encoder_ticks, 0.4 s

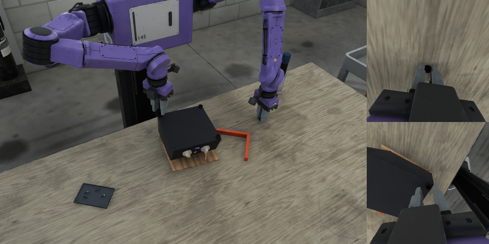R joints 107 43 66 128 -61 -85 165, 367 -104 151, -2 3 -100, -86 -51 0, 27. L joints 123 21 5 102 -32 -28 119, 471 309 18, 1 0 -100, 100 2 1, 16. Torso joints 741. Base. Camera 1193 -460 919, -64 35 -68, 48 88 1
3271,2537,2804,3499,1358,1080,3926,27,3452,2289,2099,3213,1682,1725,3408,16,741,0,0,2048

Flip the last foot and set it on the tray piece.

3141,2689,2894,3429,1490,1247,3686,27,3501,2362,2139,3236,1708,1667,3385,0,740,0,0,2048
